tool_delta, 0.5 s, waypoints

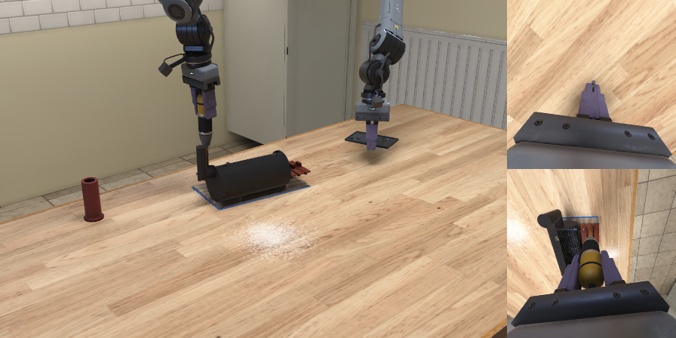R -125 432 1445, 9 99 8, -64 -1 77, 36. L 335 587 1610, -1 98 -19, -97 4 24, 2. Base. Camera 647, 0 38 93, 100 1 0

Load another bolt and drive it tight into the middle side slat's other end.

R500500503500500500464 L582504507501558492498 B500500500
